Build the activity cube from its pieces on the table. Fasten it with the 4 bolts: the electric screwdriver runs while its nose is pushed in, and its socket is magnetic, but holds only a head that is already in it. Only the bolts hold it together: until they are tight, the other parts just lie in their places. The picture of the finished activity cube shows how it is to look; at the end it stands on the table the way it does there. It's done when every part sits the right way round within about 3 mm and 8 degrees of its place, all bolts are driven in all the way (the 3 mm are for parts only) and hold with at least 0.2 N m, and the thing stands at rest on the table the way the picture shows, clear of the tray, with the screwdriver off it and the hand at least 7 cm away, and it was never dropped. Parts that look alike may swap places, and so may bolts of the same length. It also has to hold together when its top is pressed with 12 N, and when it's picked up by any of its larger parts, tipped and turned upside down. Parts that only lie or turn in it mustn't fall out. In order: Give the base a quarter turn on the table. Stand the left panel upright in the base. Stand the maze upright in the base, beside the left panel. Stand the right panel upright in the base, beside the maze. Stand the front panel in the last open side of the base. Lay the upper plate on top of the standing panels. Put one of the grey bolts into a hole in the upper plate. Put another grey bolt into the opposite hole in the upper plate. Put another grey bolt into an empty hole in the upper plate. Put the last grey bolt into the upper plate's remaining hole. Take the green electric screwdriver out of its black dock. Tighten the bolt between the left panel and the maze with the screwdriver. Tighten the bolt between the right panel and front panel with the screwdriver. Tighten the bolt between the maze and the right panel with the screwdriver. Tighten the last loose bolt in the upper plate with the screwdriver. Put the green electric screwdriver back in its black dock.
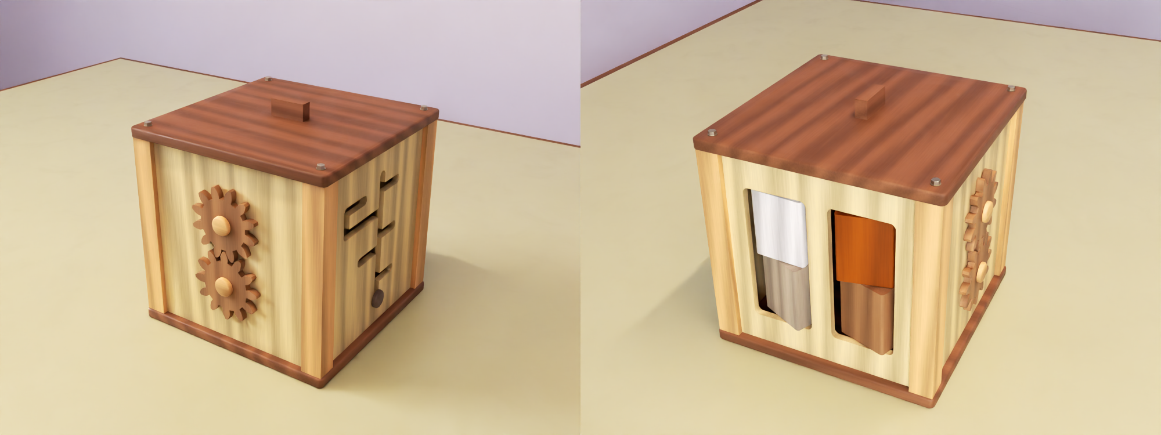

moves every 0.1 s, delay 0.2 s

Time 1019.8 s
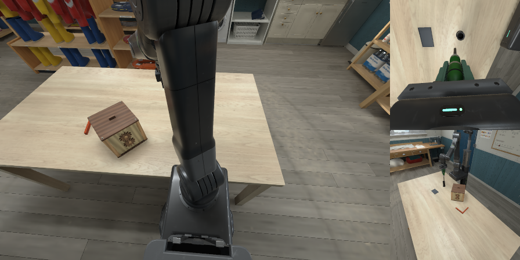C553 R476612381500600501515501401030e493505304

R518505491499501500500
hold
R500499500
R500499500
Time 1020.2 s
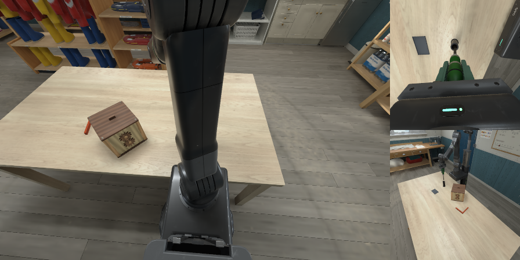C553 R482614378499600500514500401030e495504303

hold
hold
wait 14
R501504500
R501511500
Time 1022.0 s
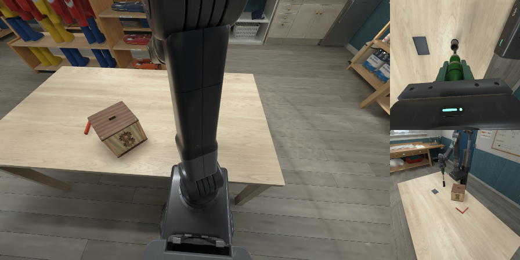C553 R482614378499600500514500401030e495504303

R501515500
R500516500
R500517500
R500517500
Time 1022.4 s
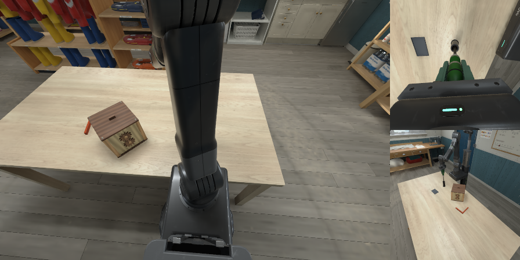C553 R483621379499600500514500401030e494505307

R501519500
R500521499
R500523499
R500525499
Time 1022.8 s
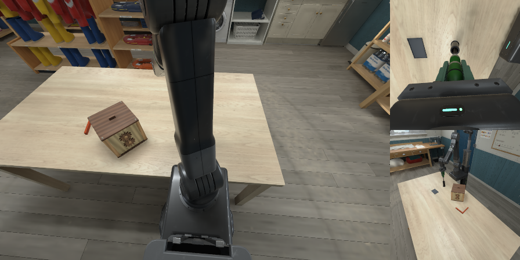C553 R482630379499600500514500401030e491506313

R500525500
R501524499
R501520499
R501515499
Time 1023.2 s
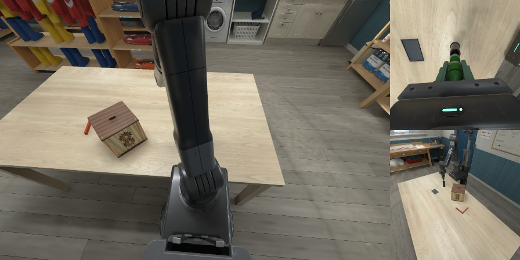C553 R482642379500600500514500401030e487509323

R501510499
R501506499
R501503499
hold
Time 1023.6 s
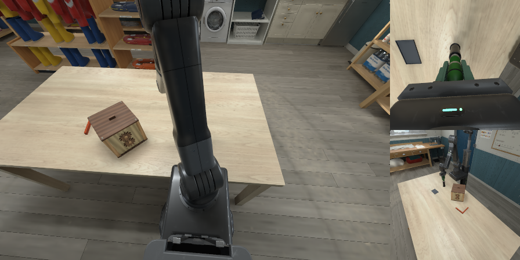C553 R482647379499600500514500401030e486511327

hold
hold
hold
R502502499500500499516
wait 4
